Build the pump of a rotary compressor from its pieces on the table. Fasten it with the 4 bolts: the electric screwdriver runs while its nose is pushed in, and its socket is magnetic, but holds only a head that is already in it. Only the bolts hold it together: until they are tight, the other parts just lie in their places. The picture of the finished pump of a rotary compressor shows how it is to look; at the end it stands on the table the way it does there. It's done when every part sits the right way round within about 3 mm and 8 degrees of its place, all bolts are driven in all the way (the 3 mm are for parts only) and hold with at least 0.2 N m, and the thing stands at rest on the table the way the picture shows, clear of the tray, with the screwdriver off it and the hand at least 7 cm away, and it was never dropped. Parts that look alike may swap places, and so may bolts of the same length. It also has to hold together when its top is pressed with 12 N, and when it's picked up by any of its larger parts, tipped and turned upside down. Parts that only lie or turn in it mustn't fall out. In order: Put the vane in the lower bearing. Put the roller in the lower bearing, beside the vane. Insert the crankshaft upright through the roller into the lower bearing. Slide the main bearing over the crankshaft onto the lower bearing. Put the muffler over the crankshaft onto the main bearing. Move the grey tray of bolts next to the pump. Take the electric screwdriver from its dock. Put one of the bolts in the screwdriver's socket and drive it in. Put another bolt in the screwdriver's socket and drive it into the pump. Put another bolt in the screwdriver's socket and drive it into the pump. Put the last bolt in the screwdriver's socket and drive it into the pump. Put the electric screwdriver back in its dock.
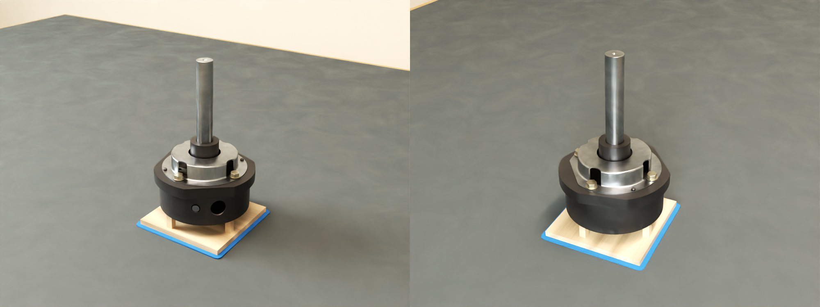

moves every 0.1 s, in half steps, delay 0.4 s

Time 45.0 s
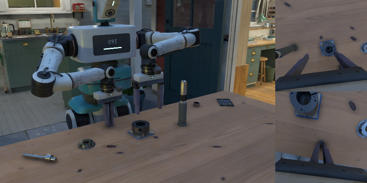C518 R466632537500600499420500441015e411565486 L513609522500600500415500447110e568533573

R479480458503492482500
R473486447506490476500
R468492438505488472500
R467494434504488469500
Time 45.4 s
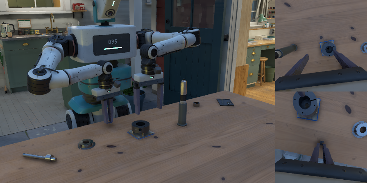C518 R464626534505600500421504439015e404561484 L513609522500600500415500447110e568533573

R468492438503488468500
R469492441501486468500
R470492442501486466500
R478490440500488465500
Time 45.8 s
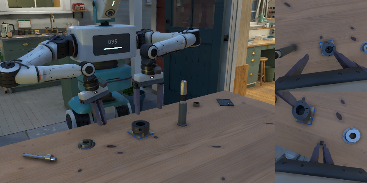C518 R459624523522597505428520434015e379555488 L513609522500600500415500447110e568533573

R485488444500488465500
R488484447499488467500
R488482447497488466500
R491480449497490466500
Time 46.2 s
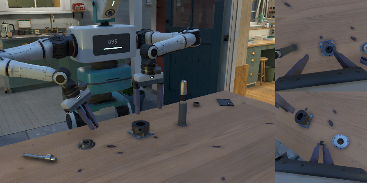C518 R452622509545589510442538428015e351546506 L513609522500600500415500447110e568533573

R499478452498490464500
R505476457498490464500
R513476464495492465500
R519476471493492465500
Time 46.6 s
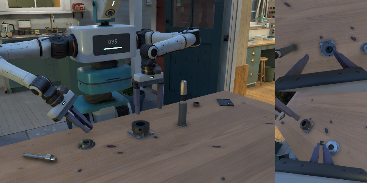C518 R449618496568572514462551423015e342540517 L513609522500600500415500447110e568533573

R524476480492490464500
R532478485489490465500
R540482493487492469500
R546486500485492470500
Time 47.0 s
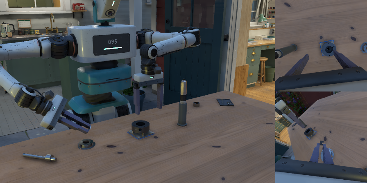C518 R451613488583552517481556420015e343541515 L513609522500600500415500447110e568533573

R548490510482494471500
R549494519479494472500 L496498498500502500460
R550496526477494473500 L488494493500504500460
R548500531474494474500e526526479 L477488484500508500460
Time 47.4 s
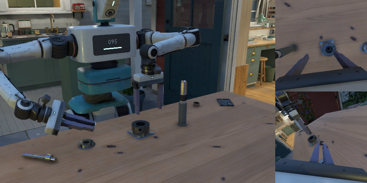C518 R458609486592535520499552415015e346544511 L513609522500600500415500447110e568532573

R545504537473496476500 L463484475500512500460
R544506538473496477500 L448480465500518500460
R543508538472496479500 L435476455500522500460
R538508534473498482500 L426474449500524500460
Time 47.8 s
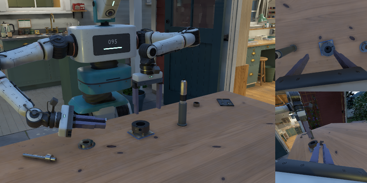C518 R470608491597516520514534407015e352552505 L510607521500600500414500450087e566532571

R531506530477500484500 L425476451500524500462
R524504525481500488500 L434484457498522499500
R516502518488498493500 L447494467497518501500
R511502511493498495500 L462504477497512501500
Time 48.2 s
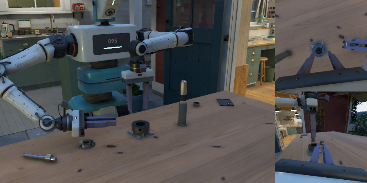C518 R479610498598505521520514403015e357558503 L499603513500600500408500462051e557530563

L476512485499508502500
L488516493500504500500
L496514498
L497510501
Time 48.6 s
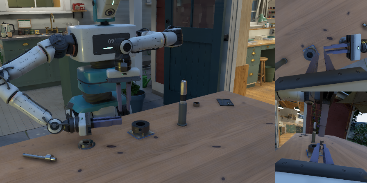C518 R483611503598500521521501402015e359564503 L485600504500600500403500476024e543530554

hold
hold
hold
hold
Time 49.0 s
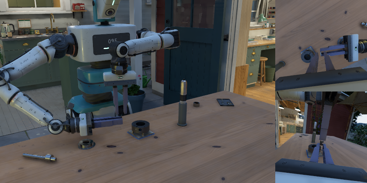C518 R484611504598499521521500402015e360565503 L483603503500600500402500479024e539531552

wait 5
L500502500
L500508500
L501514498
L501514498
L500510500
L499506502
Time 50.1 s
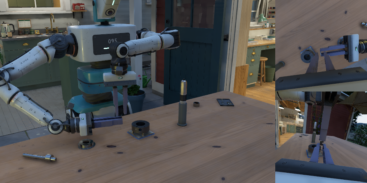C518 R484611504598499521521500402015e360565503 L483604503500600500402500479024e539532552

hold
hold
L500500500500500500476
hold
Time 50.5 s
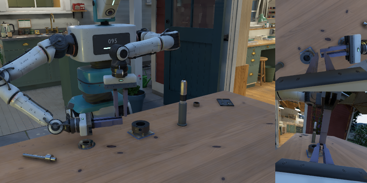C518 R484611503598499521521500402015e360565503 L483606503500600500402500479024e539533552

hold
hold
hold
L498500499
hold
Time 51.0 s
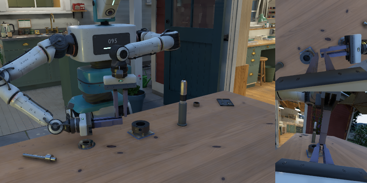C518 R484611504598499521521500402015e360565503 L483607503500600500402500479007e539533552

hold
hold
hold
hold
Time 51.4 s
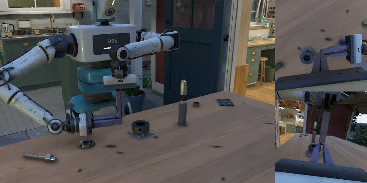C518 R483611503598499521521500402015e360565503 L483607503500600500402500479002e539533552

hold
R502500501500500500522
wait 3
R500500500
hold
R490500498500500500540
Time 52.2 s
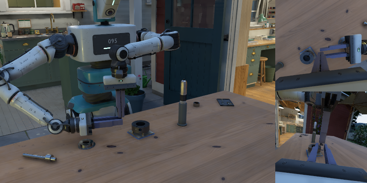C518 R484611504598499521521500402035e360565503 L483607503500600500402500479002e539533552

R465500490500500500540 L500496500
R444502485500500500540 L500492500
R435500485500500500524 L504488502498504499500
R446498490 L509488504498510499500
R471498496 L515494506499520497500
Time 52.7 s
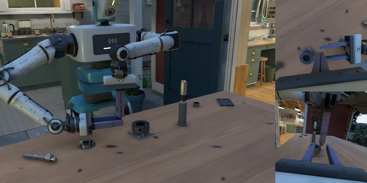C518 R483611503598499521521500402058e360565503 L483607503500600500402500479002e539533552

R494500499 L524504510500530496500
L534514512500542496500
L541522515499550493500
L547528518499554491500
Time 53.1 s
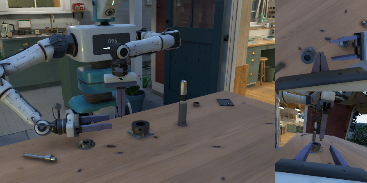C518 R470611500598500521521500402077e354559506 L484605503500600499402500482002e540532553

L544532519499552491500
L534532517501544494500
L525530513501534494500
L517526507502524496500
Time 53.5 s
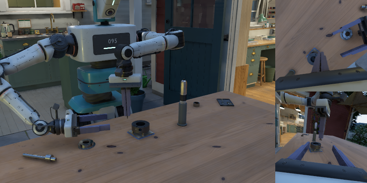C518 R469611500598499521521500402101e353559506 L491607506503600498401504513002e546533555

L509520504502514496500
L506512502
L502506501
hold
